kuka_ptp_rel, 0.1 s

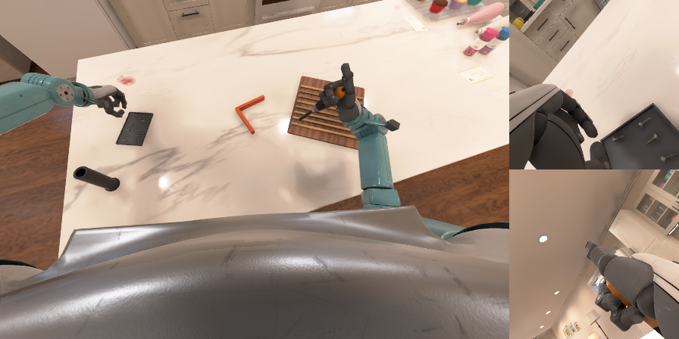R joints 16 13 9 84 130 -83 -14, 432 -178 234, -35 91 24, 86 20 47, 0, tips 67 94 79, 22 40 69, 5 34 57. L joints 79 57 -95 64 81 -29 13, 609 453 42, 0 0 -100, -100 2 0, 2, tips 18 -34 106, 19 -60 108, 6 -44 74. Torso joints 280. Base. Head -4 68. Camera 136 -4 549, 37 -3 -93, -7 -100 0

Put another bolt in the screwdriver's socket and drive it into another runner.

R: PTP_REL {A1 0.04, A2 0.01, A3 0.00, A4 -0.09, A5 0.01, A6 -0.03, A7 -0.02}
L: PTP_REL {A1 0.29, A2 -0.82, A3 -0.20, A4 -0.33, A5 -2.63, A6 -0.77, A7 4.29}
L: GRIP(1.9)
